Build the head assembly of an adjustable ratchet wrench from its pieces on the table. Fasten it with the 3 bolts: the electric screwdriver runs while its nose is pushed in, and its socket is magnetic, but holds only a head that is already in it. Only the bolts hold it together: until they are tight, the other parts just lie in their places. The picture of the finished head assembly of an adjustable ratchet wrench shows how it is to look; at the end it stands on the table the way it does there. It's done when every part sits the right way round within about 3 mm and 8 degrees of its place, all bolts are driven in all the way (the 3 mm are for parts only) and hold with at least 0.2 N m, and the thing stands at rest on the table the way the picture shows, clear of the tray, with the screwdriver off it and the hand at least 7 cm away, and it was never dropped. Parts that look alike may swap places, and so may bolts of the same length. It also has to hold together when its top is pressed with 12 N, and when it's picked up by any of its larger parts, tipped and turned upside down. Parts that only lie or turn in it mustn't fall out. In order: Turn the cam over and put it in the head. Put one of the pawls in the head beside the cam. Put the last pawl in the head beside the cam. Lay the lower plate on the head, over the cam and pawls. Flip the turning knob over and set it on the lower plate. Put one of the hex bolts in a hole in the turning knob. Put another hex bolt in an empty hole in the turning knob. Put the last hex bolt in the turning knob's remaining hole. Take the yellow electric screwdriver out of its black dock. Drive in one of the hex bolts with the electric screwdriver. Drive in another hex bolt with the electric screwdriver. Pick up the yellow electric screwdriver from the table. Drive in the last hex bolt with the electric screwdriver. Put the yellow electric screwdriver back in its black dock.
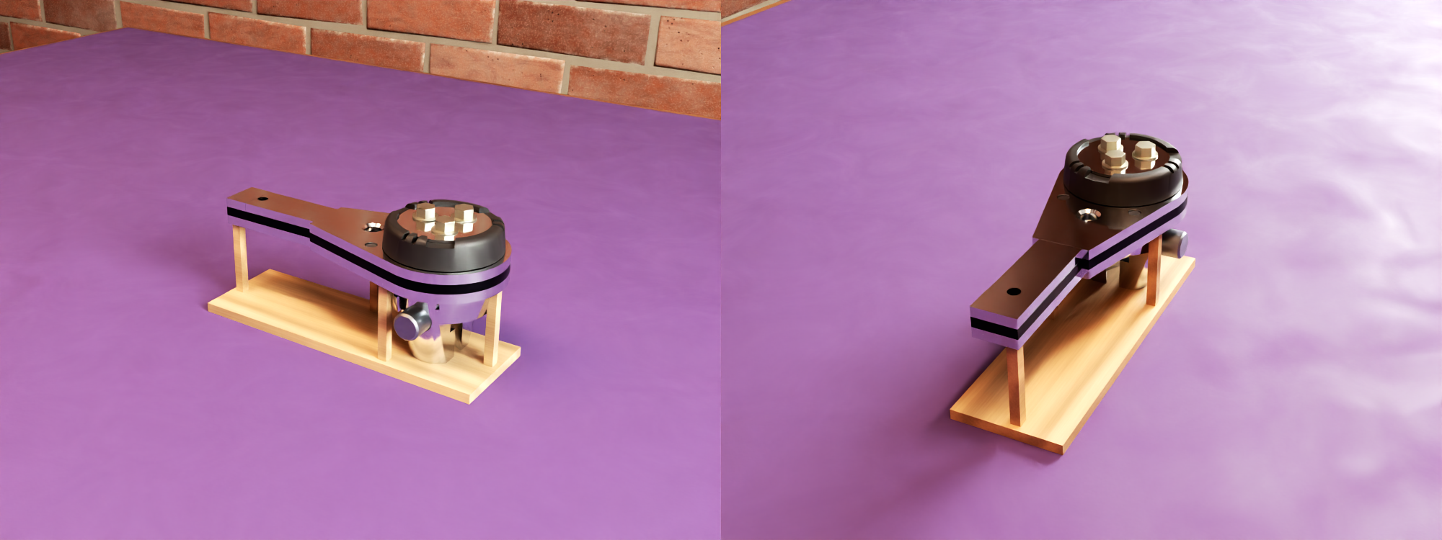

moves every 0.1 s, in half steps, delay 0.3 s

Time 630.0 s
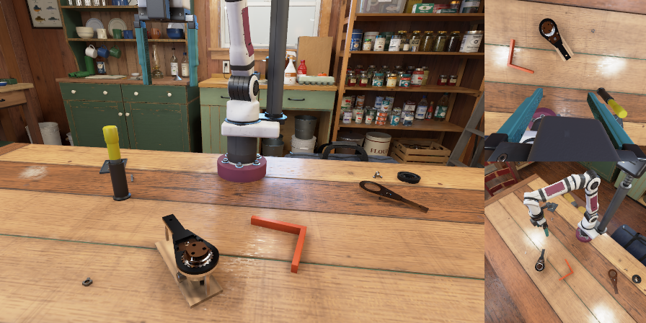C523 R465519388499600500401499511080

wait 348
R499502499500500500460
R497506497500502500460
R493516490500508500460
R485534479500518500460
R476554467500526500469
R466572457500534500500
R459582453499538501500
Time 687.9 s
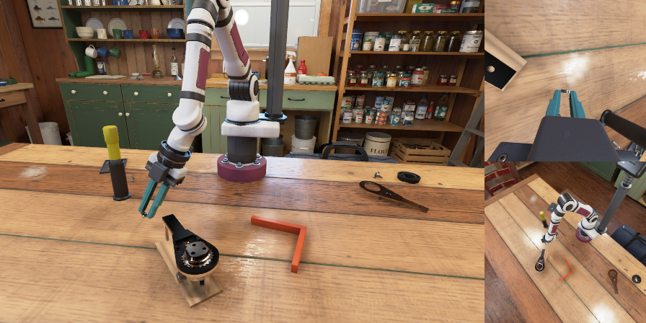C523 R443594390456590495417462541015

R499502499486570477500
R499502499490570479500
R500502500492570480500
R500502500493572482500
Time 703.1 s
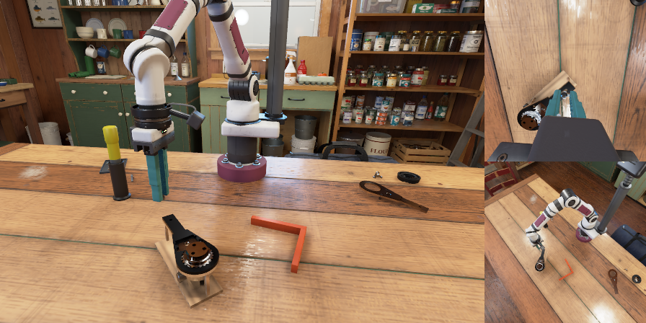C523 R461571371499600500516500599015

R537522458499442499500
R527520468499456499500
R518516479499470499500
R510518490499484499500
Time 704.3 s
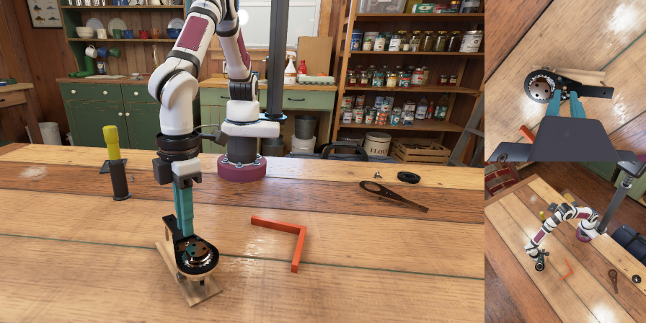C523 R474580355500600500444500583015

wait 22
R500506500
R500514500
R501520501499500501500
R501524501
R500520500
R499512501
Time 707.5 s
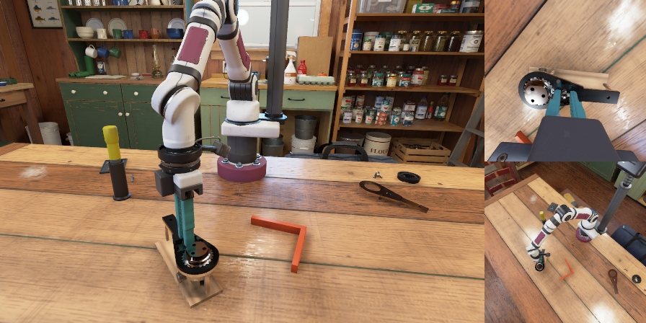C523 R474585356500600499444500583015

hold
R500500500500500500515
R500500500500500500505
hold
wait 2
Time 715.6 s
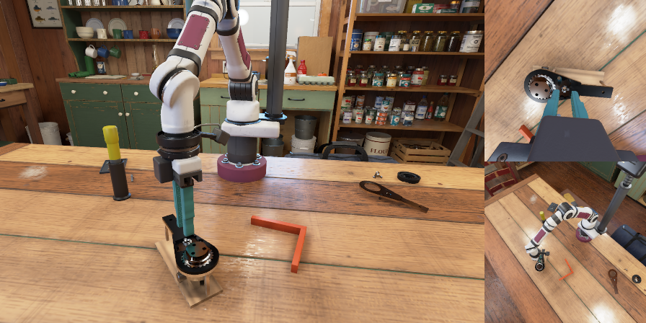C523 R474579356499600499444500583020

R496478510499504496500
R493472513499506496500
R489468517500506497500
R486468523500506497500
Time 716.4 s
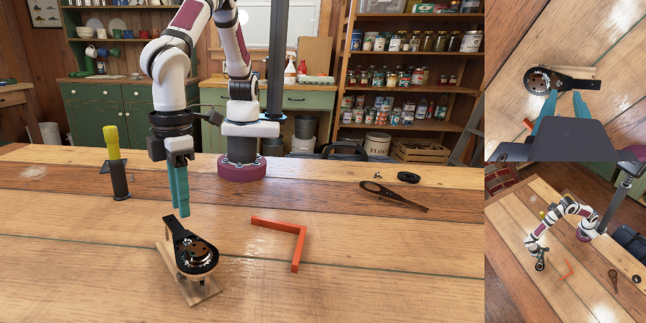C523 R472571360503600498448503585027

R464480555497506497500
R459484563497506497500
R453486572500506497500
R449488579500506497500
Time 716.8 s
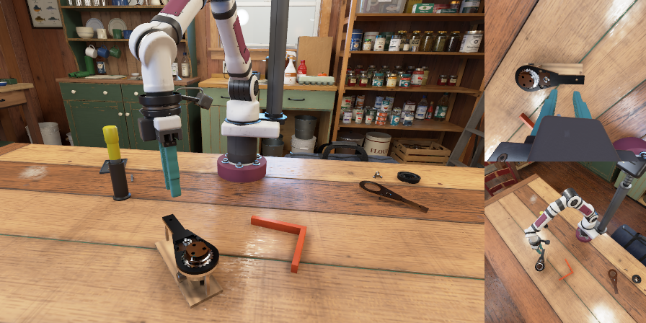C523 R466565369506600496452506588027

R447492583499506499500
R443496587499506499500
R442500592500506500500
R440504596500506500500
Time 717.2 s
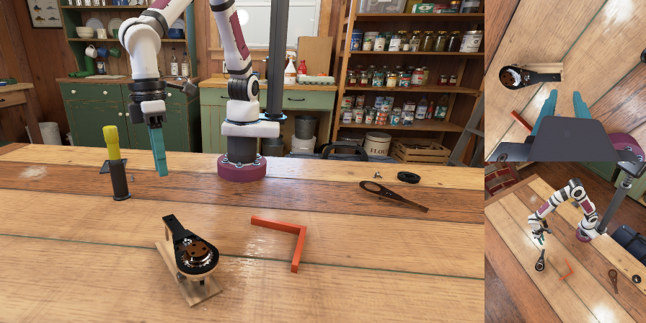C523 R457562383508599493456510589027

R437506596500506500500
R439510594500506500500
R440514593500506500500
R440518590499506499500
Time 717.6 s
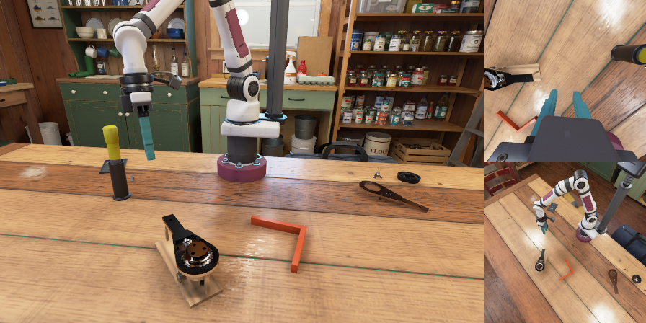C523 R445562403509599490460513591027

R444522586500506500500
R449524579499506501500
R453526572499506501500
R457530565499508501500
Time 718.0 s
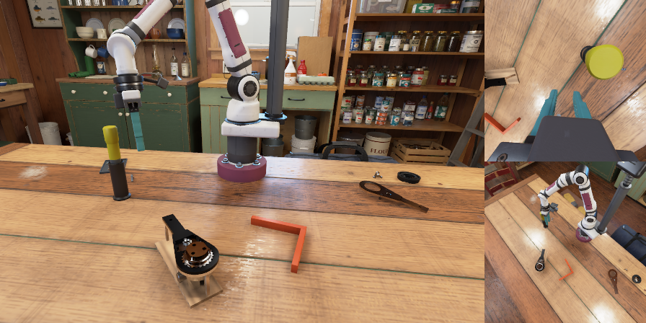C523 R432564422510599487465516592027

R463532556499508501500
R466534548499506501500
R470538541497506503500
R476540535497506503500
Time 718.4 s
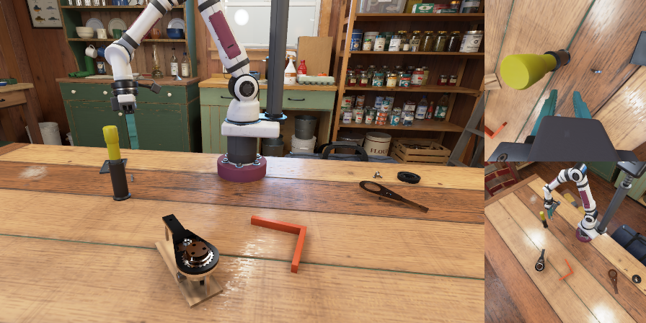C523 R422570438509598483469519593027

R480542528497506503500
R483544523497506503500
R489542517497506503500
R491538511497506503500
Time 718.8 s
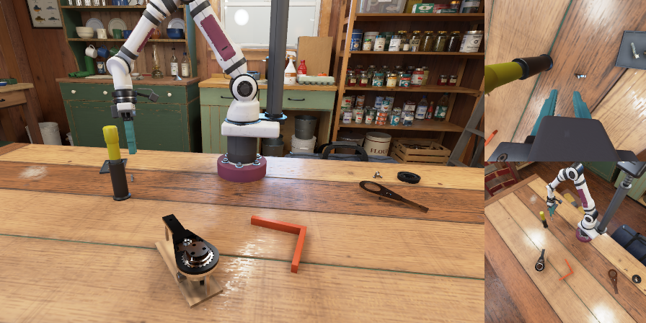C523 R416578447508598480473522594027

R494530508
R497522506499504501500
R499520501
R501526496
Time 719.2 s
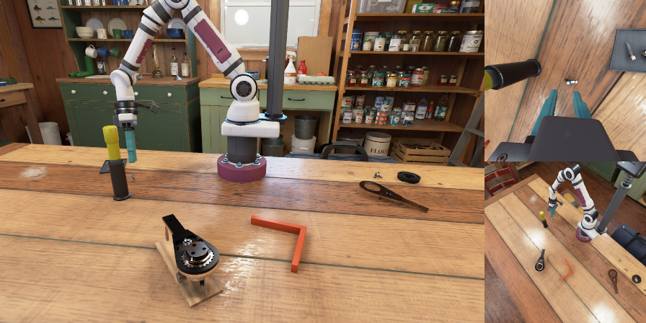C523 R414586451506597477477524594027

R500520494
R500510497
hold
hold
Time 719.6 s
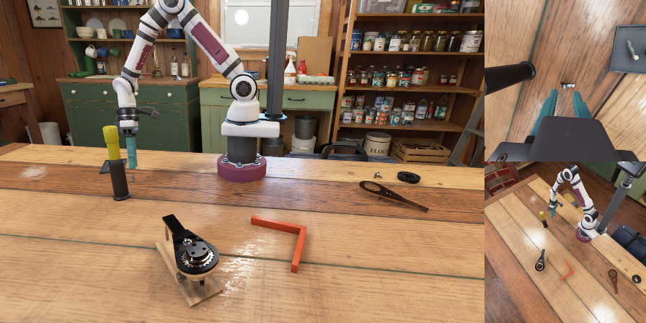C523 R413592451505597476479525595027

hold
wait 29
R500500500500500500491
R500508494500498500500
R501518487
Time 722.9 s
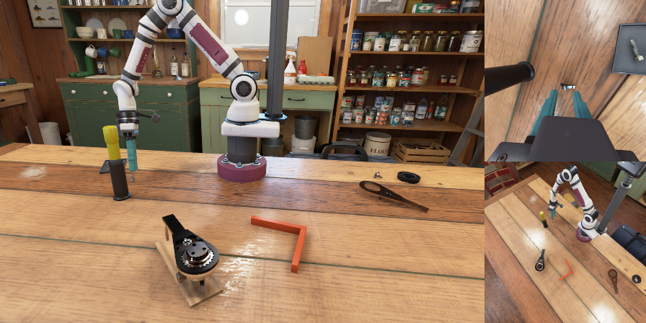C523 R413593451505597476479524595027

R501522490500498500500
R501518496
R500510500
hold
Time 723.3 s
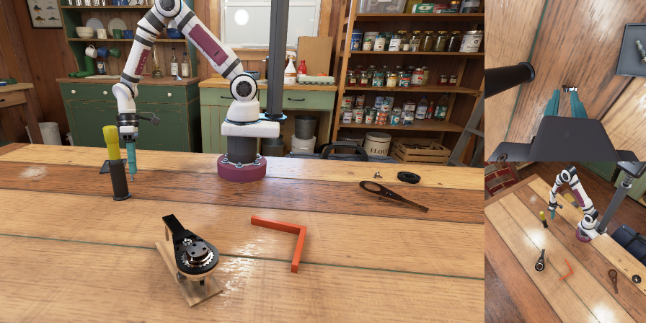C523 R414595449505597476478524594018

hold
R500500500
hold
hold
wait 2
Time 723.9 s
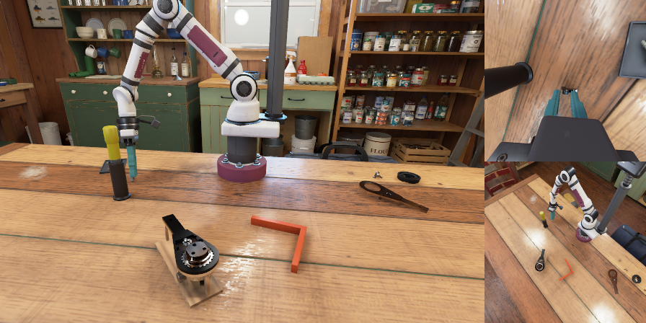C523 R414597449505597476477524594018

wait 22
R500500500499500499490
hold
hold
hold
R500500500501500501497
hold
R500494500
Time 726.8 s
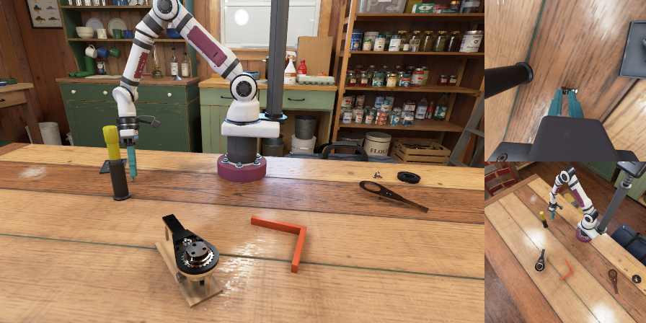C523 R414597449506597476478525594010

R500478500
R501464499500500497500
R501460499
R501456499500498497500
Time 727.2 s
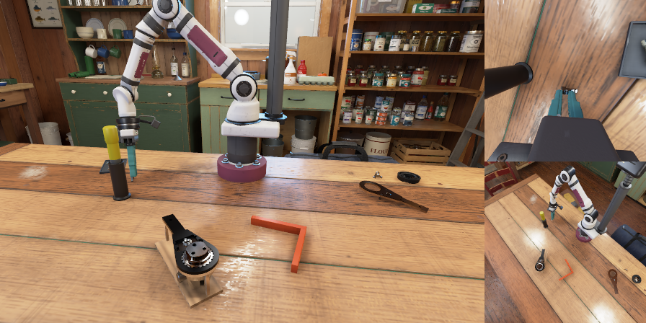C523 R414597449505597476477524594010

R501440496503496494500
R504422493503496492500
R506408489503496489500
R510402484503494489500
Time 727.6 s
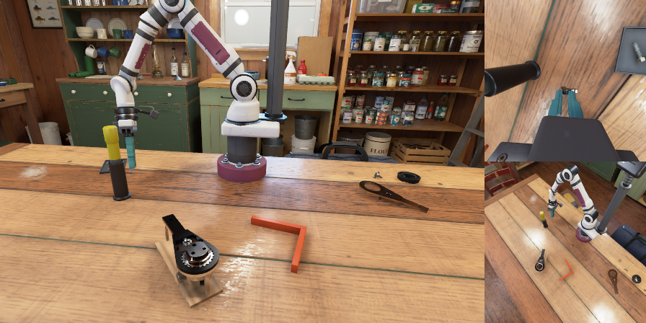C523 R414588449507597476477525594010

R513404479504494487500
R516410473504494487500
R519420468506494489500
R520428460506494489500
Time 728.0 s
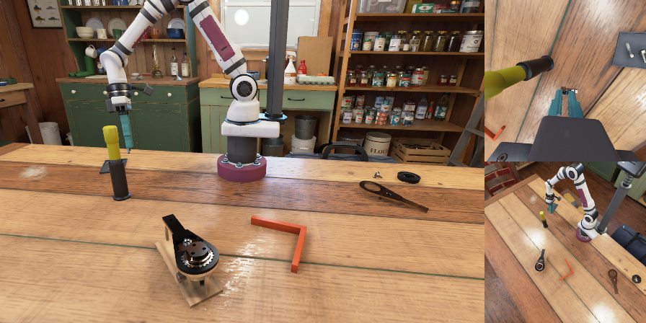C523 R415570447513597479476523594010

R523438452504496487500
R526448446504494487500
R529460441506494489500
R531474438507494490500
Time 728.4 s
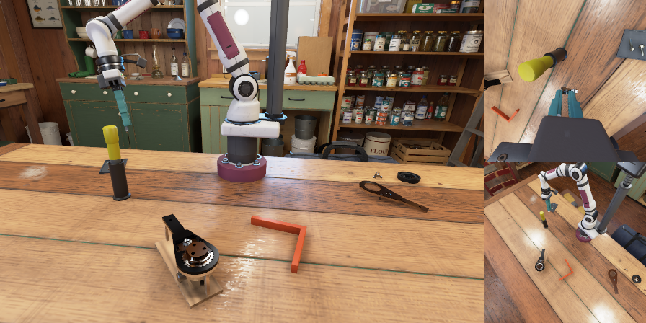C523 R418554441520597484474521594010

R531486435507494490500
R533498434506494489500
R531514435507496490500
R530526437507496490500
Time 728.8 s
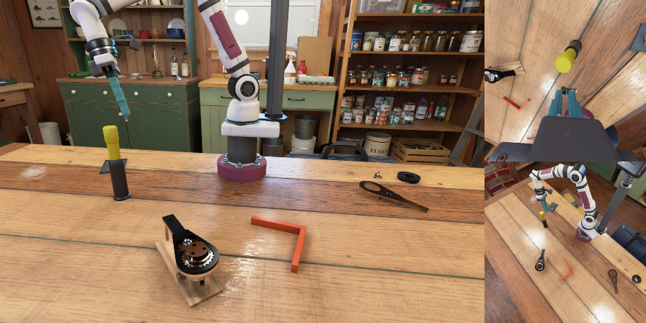C523 R425543428528595490472518594010

R527538439507494490500
R524550445509494492500
R523562452507496493500
R520574458507496493500
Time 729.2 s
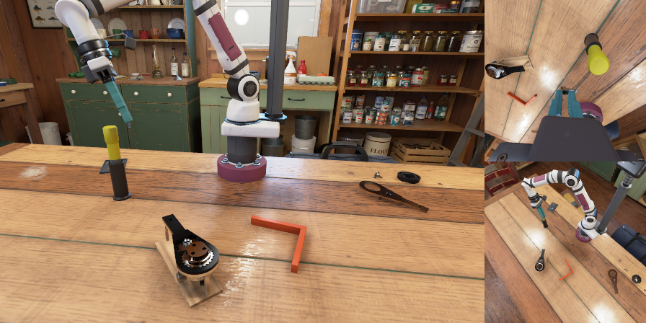C523 R431545415535594498469514594010

R519584465509494494500
R516592470509494494500
R511598477509494494500
R507602484509494494500
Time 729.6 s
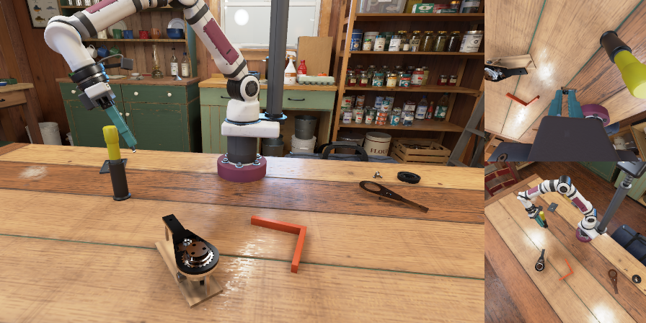C523 R436558404541591506466509594010

R506600489508496497500
R504590493507496499500
R501568496504496499500
R500548497503498500500
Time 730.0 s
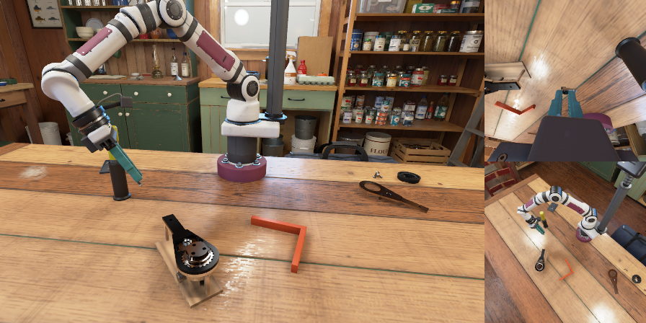C523 R438578399545588515462504592010

R499536499
R497530500
R492522497
R489516494
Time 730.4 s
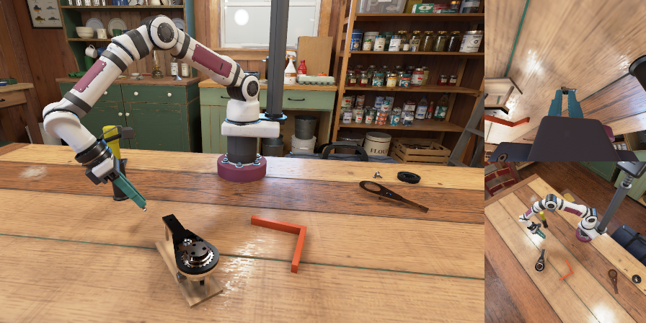C523 R439593398546586521460500591010

R489514494
R493516496
R497518497
R499516499
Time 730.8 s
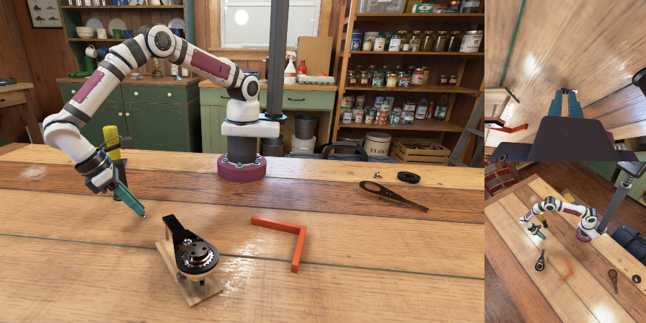C523 R438597398546587521460500591010

hold
hold
hold
hold
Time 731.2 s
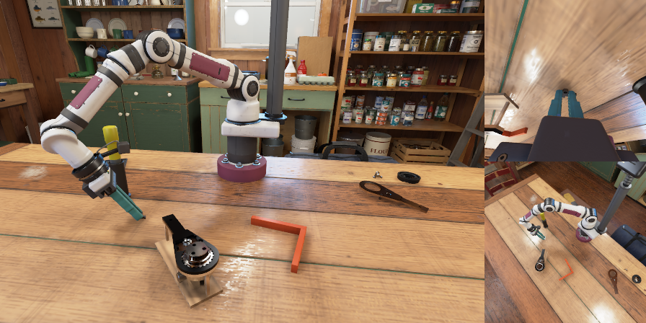C523 R436600397545587520460500591010

hold
hold
R501504501500500500507
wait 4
R500488500
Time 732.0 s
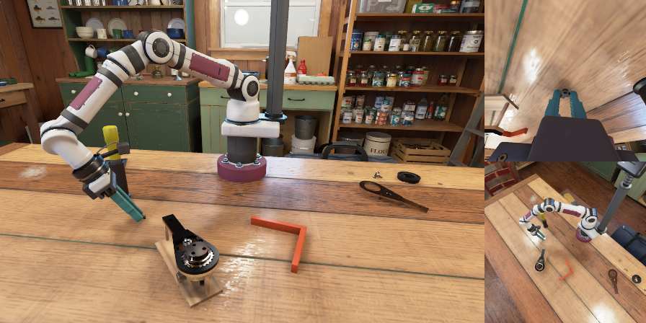C523 R436600397545587520460499592017

R501472501
R501470501500504503500
R500480500503510506500
R500488503508524511500
R500492503513538518500
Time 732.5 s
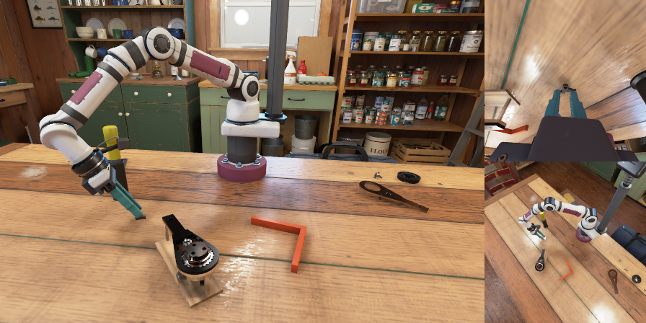C523 R436597397545587520460499592017

R499494504515550524500
R497494506517558528497
R500494506515564530507
R500496506514566528500
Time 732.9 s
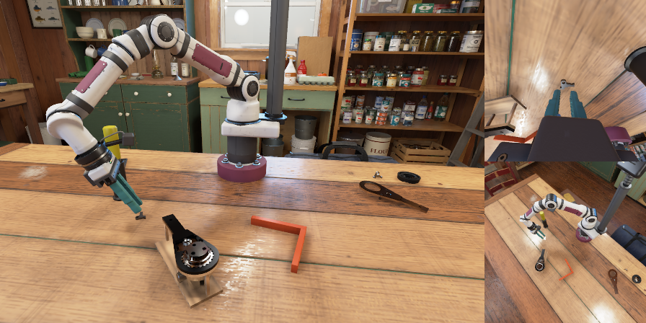C523 R436594398539590517481490598017

R500498506511566526500
R497500506508568525500
R500504506506568525500
R500508506506568525500
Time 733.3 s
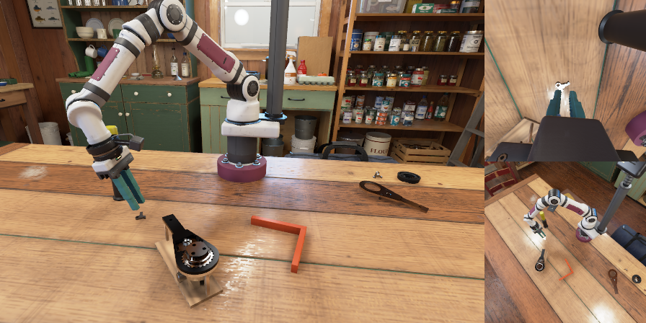C523 R436593399526596511530481593014

R499510507503568523500
R499510507498568521500
R499510504498562518500
R500508503497550514500
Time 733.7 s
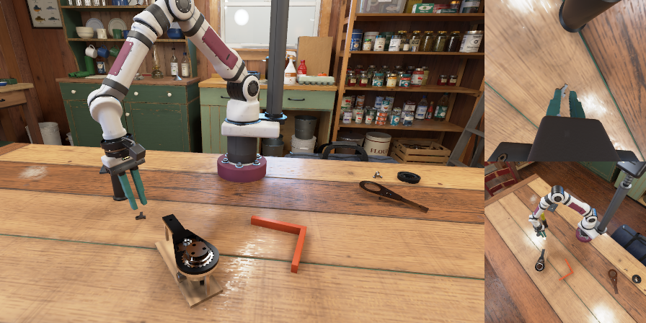C523 R436594400512599505574488566014

R500506503497532508500
R500502503497518506500
R499500501500508503500
hold
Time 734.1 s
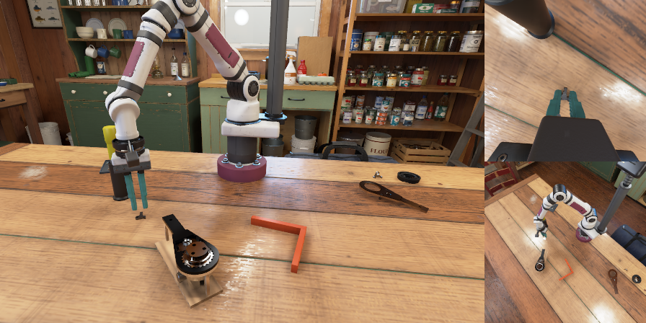C523 R436596401501600500595499531014

hold
hold
hold
hold
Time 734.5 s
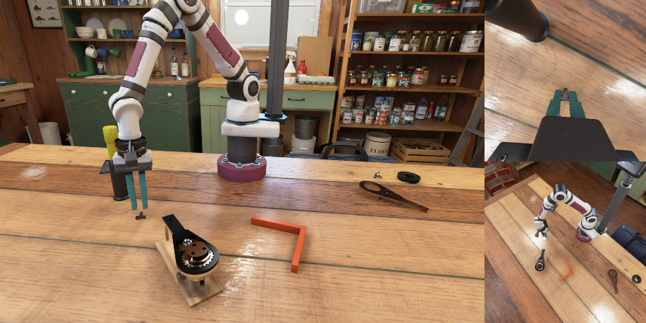C523 R436597401499600500597501525014

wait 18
R500502500
R500506500
R500512500
R500518503
R499518501
R499514501
hold
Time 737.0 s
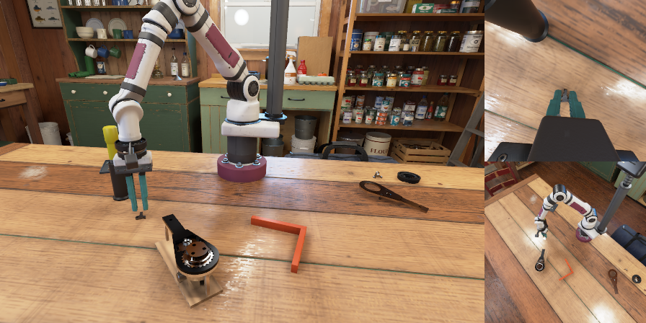C523 R436598401500600500597500525014

R500502500
hold
hold
hold
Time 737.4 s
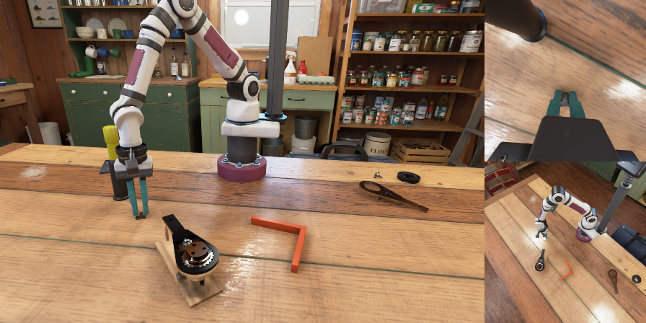C523 R436601401500600500597500525014

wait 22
R500500500500500500493
hold
hold
hold
R500500500500500500497
hold
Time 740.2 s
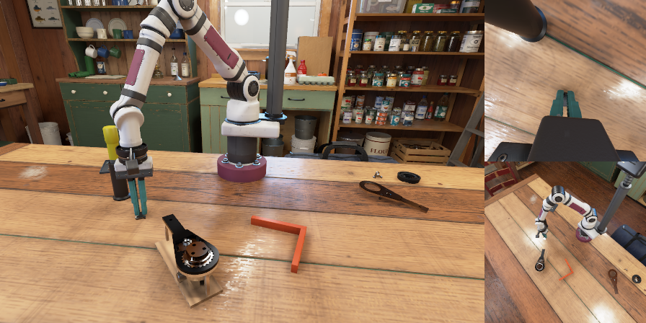C523 R436601401500600500597501525006

hold
R500500500500500500505
R500498500
R500486500
R500472500
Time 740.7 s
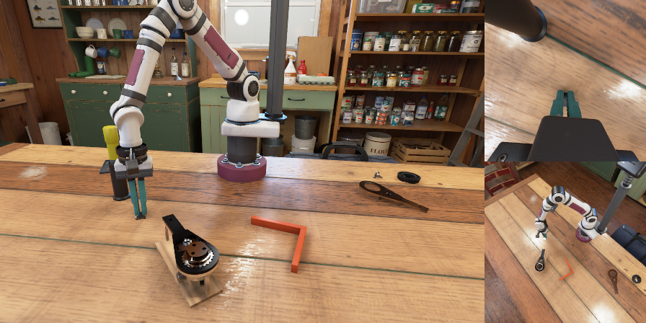C523 R436601401499600500597501525006

R503462497
R506458492
R516456482500496500500
R527454468500494500500
